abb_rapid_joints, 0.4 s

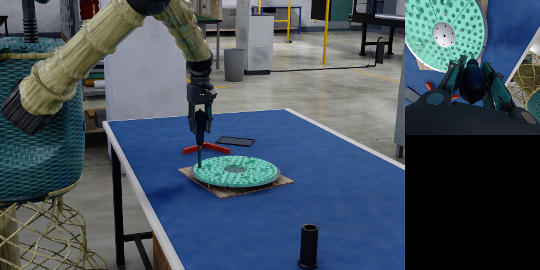R joints 137 28 50 122 -59 -60 -29, 586 -47 180, 0 2 -100, -99 -15 -1, 34. Torso joints 513. Base. Camera 370 -1765 646, 12 95 -27, 99 -13 0
MoveAbsJ [136.9,28.2,49.8,121.6,-58.5,-59.9,-28.7], vmax, fine, tool0;
g_MoveTo 33.9;
Set_torso [513.5];
Set_base [0.0,0.0,0.0];

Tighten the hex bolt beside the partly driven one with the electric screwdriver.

MoveAbsJ [137.1,28.3,49.9,121.3,-58.1,-60.3,-29.0], vmax, fine, tool0;
g_MoveTo 24.0;
